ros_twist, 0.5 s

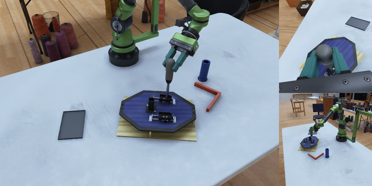R 441 -15 234, 28 -78 -56, -94 -33 -1, 34. Camera 1015 -469 768, -64 36 -68, 49 87 -1

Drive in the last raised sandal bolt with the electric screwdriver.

twist: {linear: {x: -0.003, y: -0.010, z: 0.001}, angular: {x: 0.00, y: 0.00, z: 0.00}}
gripper: {position: 0.000}
